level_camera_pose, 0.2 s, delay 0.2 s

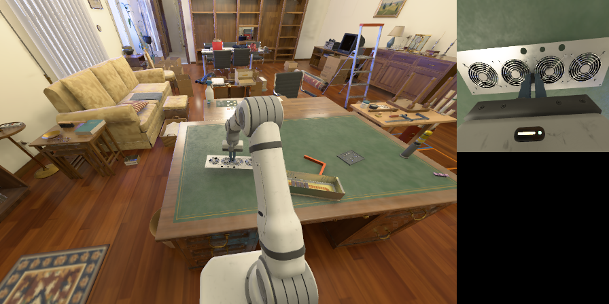R 24 628 653, 0 100 0, -100 0 4, 8. Base. Camera 709, 0 66 75, 100 0 0
R506657413500600500400500504008 B500500500

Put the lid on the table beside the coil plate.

R529650414500600500400500509000
